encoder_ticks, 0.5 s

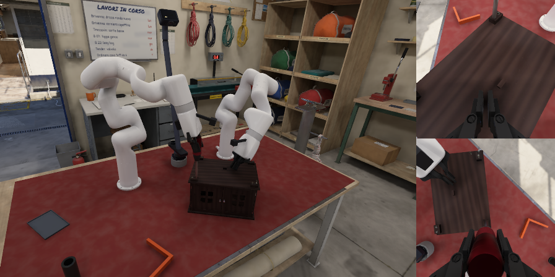R joints 22 -28 4 129 9 61 -22, 416 -126 351, 23 23 -94, 70 -71 0, 36. L joints 95 -29 -70 140 10 35 -74, 439 78 207, 0 -60 -80, -100 0 0, 7. Camera 1110 -556 762, -74 52 -42, 55 83 5
2293,1732,2098,3516,2155,2741,1797,36,3134,1715,1247,3642,2166,2443,1203,7

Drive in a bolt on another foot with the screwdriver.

2292,1732,2099,3504,2151,2759,1801,27,3143,1716,1236,3645,2169,2436,1197,9
